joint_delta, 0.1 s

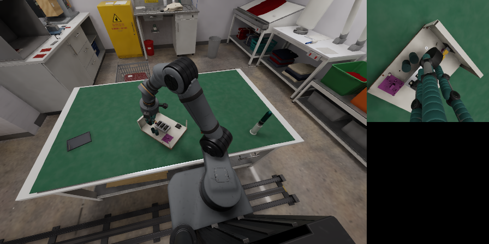R joints 10 -51 31 104 -8 36 -101, 545 257 125, 17 16 -97, 73 65 23, 27. Torso joints 708. Base. Camera 12 153 773, 58 -13 -80, -22 -98 0

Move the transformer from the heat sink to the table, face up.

R499501500501498499508493 B500500500
